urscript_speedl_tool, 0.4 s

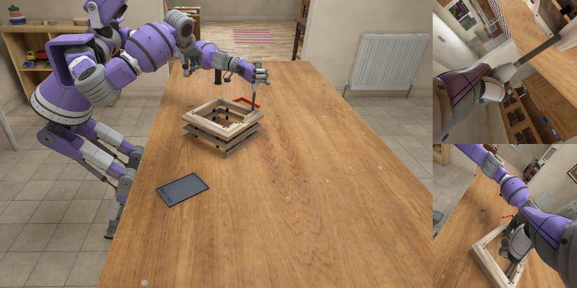R -92 365 985, 0 100 0, 30 0 96, 2, tips 17 34 106, 18 60 108, 6 43 74, -10 40 66. L 216 387 1045, 100 7 5, -5 -4 100, 0, tips 35 -64 102, 20 -37 68, 6 -37 68, -9 -33 63. Base. Camera 638, 0 56 83, 100 -1 0

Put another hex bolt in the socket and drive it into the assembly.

speedl(in_tool([0.000, 0.000, 0.000, 0.00, 0.00, 0.00]), a=5) # right
rq_move(249) # right
set_thumb([0.000, 0.000, 0.000]) # right
set_index([0.000, 0.000, 0.000]) # right
set_middle([0.000, 0.000, 0.000]) # right
set_ring([0.000, 0.000, 0.000]) # right
speedl(in_tool([-0.015, 0.008, -0.005, -0.10, 0.00, 0.01]), a=5) # left
rq_move(255) # left
set_thumb([0.000, 0.000, 0.000]) # left
set_index([0.000, 0.000, 0.000]) # left
set_middle([0.000, 0.000, 0.000]) # left
set_ring([0.000, 0.000, 0.000]) # left
set_base([0.000, 0.000, 0.000])
